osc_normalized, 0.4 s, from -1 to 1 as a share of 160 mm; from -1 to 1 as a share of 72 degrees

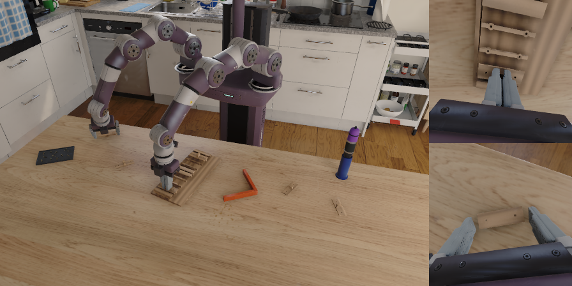R 406 -434 23, -35 -36 -87, -71 70 0, 94. L 561 30 33, 0 0 -100, 0 100 0, 7. Base. Camera 1260 636 876, -71 -40 -58, -50 87 0

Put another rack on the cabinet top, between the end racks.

[-0.013, -0.006, -0.019, 0.000, 0.000, 0.000, -1.00, 0.002, 0.000, -0.010, 0.000, 0.000, 0.000, 1.00, 0.000, 0.000, 0.000]
